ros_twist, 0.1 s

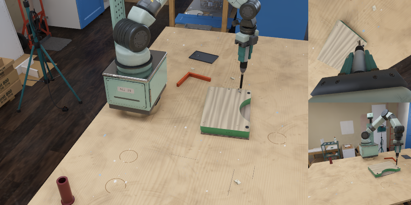R 441 188 984, 0 0 -100, 56 83 0, 32. Camera 557 -1236 1749, -30 76 -58, 94 34 -5

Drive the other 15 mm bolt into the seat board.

twist: {linear: {x: -0.010, y: 0.010, z: -0.010}, angular: {x: 0.00, y: 0.00, z: 0.00}}
gripper: {position: 0.000}
